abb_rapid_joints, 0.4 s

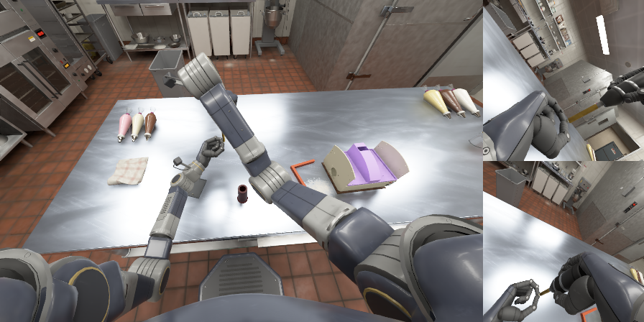R joints -27 63 -15 74 -19 -110 46, 570 33 309, 5 2 -100, 94 -34 4, 27, tips 16 27 123, 23 70 125, 6 69 124, -10 43 56, -22 41 51. L joints 22 14 -31 69 126 -39 -22, 575 30 176, 19 -96 21, -98 -20 -1, 0, tips 18 -40 107, 19 -52 108, 7 -45 63, -10 -43 56, -22 -42 51. Torso joints 583. Base. Camera 108 -4 675, 59 -4 -80, -7 -100 0
T_ROB_R: MoveAbsJ [-26.5,62.7,-15.4,74.3,-18.6,-110.3,46.4], vmax, fine, tool0;
T_ROB_R: g_MoveTo 27.1;
T_ROB_R: Set_thumb [16.0,27.2,123.5];
T_ROB_R: Set_index [22.9,69.5,125.3];
T_ROB_R: Set_middle [6.2,69.1,123.9];
T_ROB_R: Set_ring [-10.0,42.9,55.9];
T_ROB_R: Set_little [-21.7,41.5,51.1];
T_ROB_L: MoveAbsJ [22.4,13.5,-31.2,68.9,125.7,-39.2,-21.6], vmax, fine, tool0;
T_ROB_L: g_MoveTo 0.0;
T_ROB_L: Set_thumb [17.7,-39.9,106.6];
T_ROB_L: Set_index [19.4,-51.8,108.0];
T_ROB_L: Set_middle [6.5,-44.8,62.9];
T_ROB_L: Set_ring [-10.5,-43.4,55.9];
T_ROB_L: Set_little [-21.9,-42.1,51.1];
Set_torso [582.9];
Set_base [0.0,0.0,0.0];

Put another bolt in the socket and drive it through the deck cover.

T_ROB_R: MoveAbsJ [-26.6,62.8,-15.4,74.4,-18.6,-110.4,46.4], vmax, fine, tool0;
T_ROB_R: g_MoveTo 11.9;
T_ROB_R: Set_thumb [18.0,55.2,113.5];
T_ROB_R: Set_index [21.5,54.9,121.2];
T_ROB_R: Set_middle [6.6,54.9,118.6];
T_ROB_R: Set_ring [-10.1,42.8,55.7];
T_ROB_R: Set_little [-21.0,40.7,51.8];
T_ROB_L: MoveAbsJ [22.7,13.5,-31.6,70.5,124.3,-38.3,-19.7], vmax, fine, tool0;
T_ROB_L: Set_thumb [19.9,-54.4,97.3];
T_ROB_L: Set_index [21.1,-39.9,99.8];
T_ROB_L: Set_middle [6.5,-44.8,62.8];
T_ROB_L: Set_ring [-10.7,-43.7,55.5];
T_ROB_L: Set_little [-21.5,-42.1,51.1];
Set_base [0.0,-0.2,0.0];
